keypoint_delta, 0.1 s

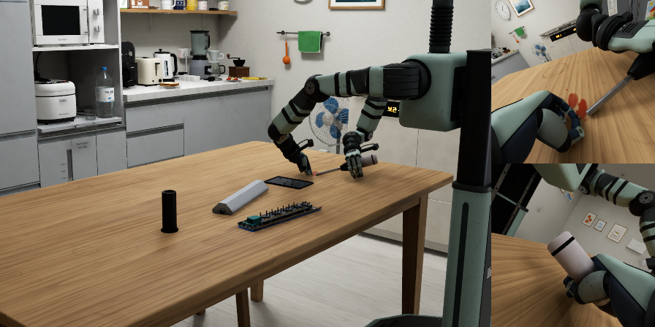R 417 545 2186, 17 81 -56, -36 -48 -80, 0, tips 12 41 100, 18 42 103, 4 30 97, -10 37 99. L 245 566 2254, 45 89 -9, -19 0 -98, 0, tips 15 -34 90, 16 -44 91, 6 -37 54, -9 -36 48. Base. Camera 1326, 0 23 97, 100 -1 0

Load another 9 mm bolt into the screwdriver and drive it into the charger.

R500499500500500500500500500t509522487i498478484m500498499r501498499 L501500500500501501499501501t500496498i501504498m500500500r500501501 B500500500
